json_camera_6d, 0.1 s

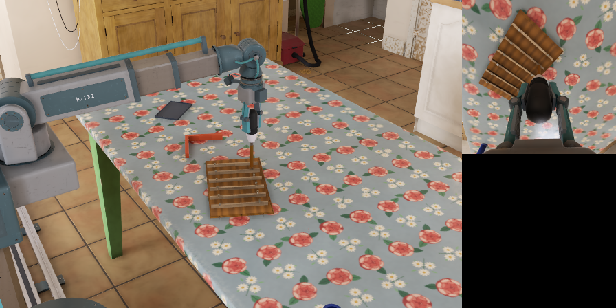R 62 -87 1638, 2 87 50, 68 -38 62, 36. Base. Camera 914, -2 -87 -50
{"arm": {"position": [0.062, -0.087, 1.638], "rotation": [-0.729, -0.327, 0.601, 0.684, -0.380, 0.623], "gripper": 0.036}, "base": [0.000, 0.000, 0.000]}

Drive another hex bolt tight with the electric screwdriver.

{"arm": {"position": [0.062, -0.087, 1.637], "rotation": [-0.730, -0.331, 0.598, 0.683, -0.378, 0.625], "gripper": 0.020}, "base": [0.000, 0.000, 0.000]}
